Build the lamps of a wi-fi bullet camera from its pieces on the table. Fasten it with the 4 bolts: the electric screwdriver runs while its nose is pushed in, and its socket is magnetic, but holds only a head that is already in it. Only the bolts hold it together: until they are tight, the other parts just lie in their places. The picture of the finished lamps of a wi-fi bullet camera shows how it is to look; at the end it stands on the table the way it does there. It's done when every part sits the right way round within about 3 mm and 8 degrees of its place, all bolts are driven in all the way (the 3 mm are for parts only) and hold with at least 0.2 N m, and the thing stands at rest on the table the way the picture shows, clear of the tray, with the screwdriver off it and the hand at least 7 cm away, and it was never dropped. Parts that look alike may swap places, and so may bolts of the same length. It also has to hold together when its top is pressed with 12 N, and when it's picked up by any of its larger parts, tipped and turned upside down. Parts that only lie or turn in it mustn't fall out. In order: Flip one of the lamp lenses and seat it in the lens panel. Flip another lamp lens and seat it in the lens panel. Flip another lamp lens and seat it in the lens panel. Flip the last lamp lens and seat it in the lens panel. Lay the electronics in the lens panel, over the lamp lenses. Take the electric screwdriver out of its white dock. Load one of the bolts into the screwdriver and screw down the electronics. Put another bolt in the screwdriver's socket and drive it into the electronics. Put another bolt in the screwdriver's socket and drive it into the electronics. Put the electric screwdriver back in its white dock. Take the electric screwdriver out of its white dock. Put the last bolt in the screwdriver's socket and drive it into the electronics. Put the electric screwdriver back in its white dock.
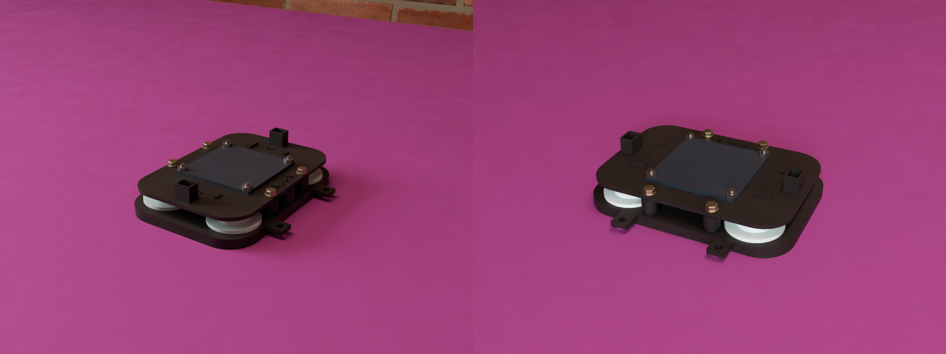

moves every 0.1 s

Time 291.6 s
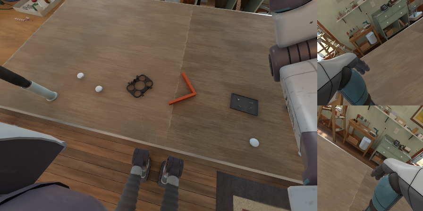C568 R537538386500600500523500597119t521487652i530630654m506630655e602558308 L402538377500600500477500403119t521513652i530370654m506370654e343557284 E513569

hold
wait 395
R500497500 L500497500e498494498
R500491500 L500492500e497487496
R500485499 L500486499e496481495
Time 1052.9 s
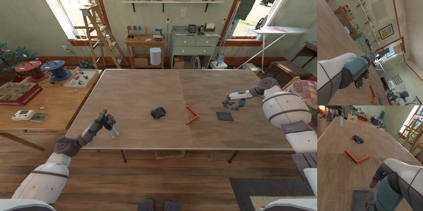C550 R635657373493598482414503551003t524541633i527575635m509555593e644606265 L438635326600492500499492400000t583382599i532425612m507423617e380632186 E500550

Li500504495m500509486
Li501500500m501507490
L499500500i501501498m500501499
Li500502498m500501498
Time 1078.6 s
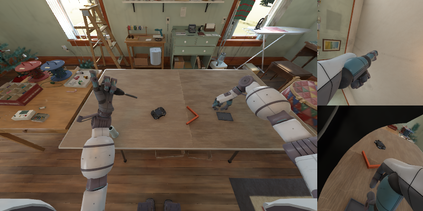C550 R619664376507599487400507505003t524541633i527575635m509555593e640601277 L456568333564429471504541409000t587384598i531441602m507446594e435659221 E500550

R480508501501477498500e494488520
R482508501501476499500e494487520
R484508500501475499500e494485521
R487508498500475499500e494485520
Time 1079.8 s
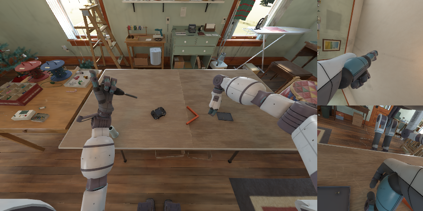C550 R611671374517599497448507415003t524541633i527575635m509555593e634580300 L456568333564429471504541409000t587384598i531441602m507446594e435659221 E500550

R514496496495483500500e495481513
R515495496495484500500e496481512
R516494497495485500500e497482510
R516494497495487500500e497485509 Lm500501495
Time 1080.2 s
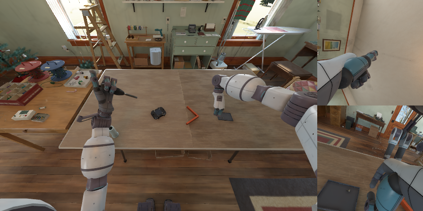C550 R618669372517598495471500404003t524541633i527575635m509555593e633572305 L456568333564429471504541409000t587384598i531441602m507446594e435659221 E500550

R516493497495489500500e497486508
R515492497495491500500e497486507 Li500501495
R513494497495492500500e497488506
R512495497496494500500
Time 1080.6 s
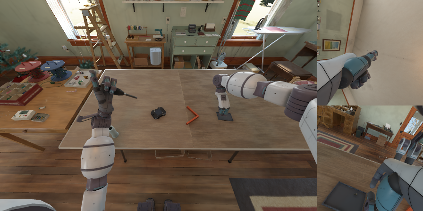C550 R624666371517598490485493401003t524541633i527575635m509555593e632566308 L456568333564429471504541409000t587384598i531442602m507447594e435659221 E500550

R510495498497495500500e499492503
R508496498498496500500 Li501501495
R504497499
R502499499
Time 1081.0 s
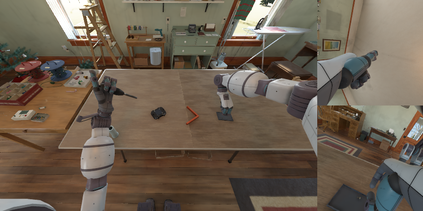C550 R627665370517598489491490401003t524541633i527575635m509555593e632564308 L456568333564429471504541409000t587384598i532442602m507447594e435659221 E500550

Li500501495
hold
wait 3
R500501500
R500503500
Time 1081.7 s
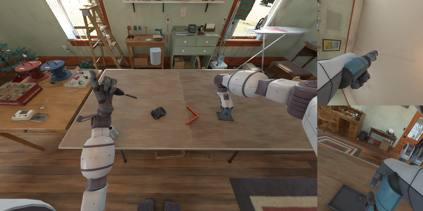C550 R628665370518598488491490401003t524541633i527575635m509555593e632564308 L456568333564429471504541409000t587384598i531442601m507447593e435659221 E500550

R500508500
R500515501
R500519501e490509506
R500521500
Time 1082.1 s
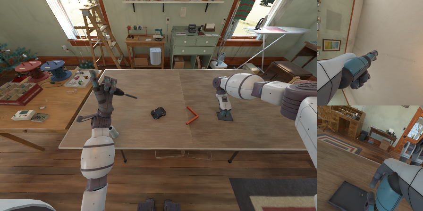C550 R628672370518598488491490401003t524541633i527575635m509555593e629567310 L456568333564429471504541409000t587384598i531442601m507447593e435659221 E500550

R500515500500499500500
R501510499
R500503499
hold
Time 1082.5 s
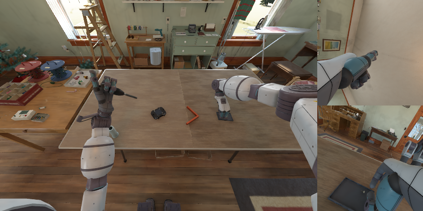C550 R628675370518598488491490401003t524541633i527575635m509555593e627570311 L456568333564429471504541409000t587384598i531442601m507447593e435659221 E500550

hold
hold
hold
hold
hold
R500500500
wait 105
R502502499
R504504498500498500500
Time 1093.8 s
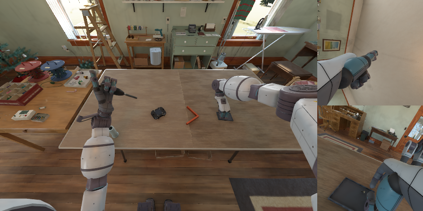C550 R628676370518598488492490401003t524541633i527575635m509555593e627570310 L456568333564429471504541409000t587384598i531442601m507447593e435659221 E500550

R508507496500496500500
R511509495500495500500
R510510495500495500500
R506510497
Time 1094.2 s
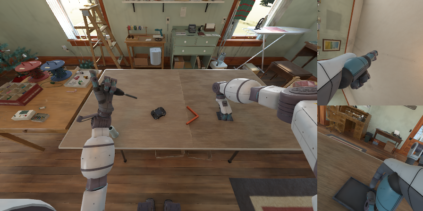C550 R632680368518598489499489401003t524541633i527575635m509555593e628571309 L456568333564429471504541409000t587384598i531442601m507447593e435659221 E500550

R502506498
R501503499
hold
R500501500
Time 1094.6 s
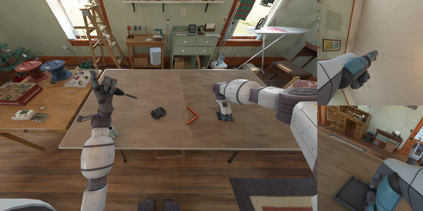C550 R633681368518598489499489401003t524541633i527575635m509555593e628572309 L456568333564429471504541409000t587384598i531442601m507447593e435659221 E500550

hold
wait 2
R500501500
R501503500
R501504499
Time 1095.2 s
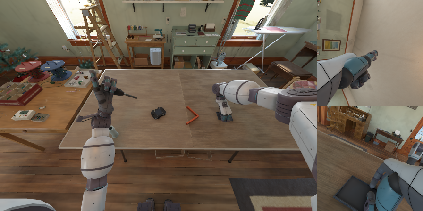C550 R633682368518598489498489401003t524541633i527575635m509555593e628573309 L456568333564429471504541409000t587384598i531442601m507447593e435659221 E500550

R501504499
hold
R501503500i500501501
Rt500499501
R501502500
hold
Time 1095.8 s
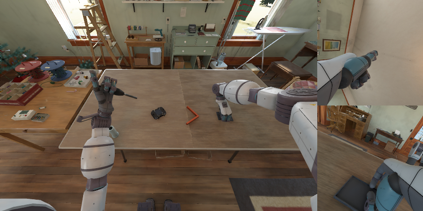C550 R633682368519598489498490401003t524542633i527575635m509555593e628573309 L456568333564429471504541409000t587384598i531442601m507447593e435659221 E500550

hold
Ri499501501
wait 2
Rt500501501i500500501
hold
Rt500503499i500498499m500500499
Rt501505498i501495498m500499496
hold
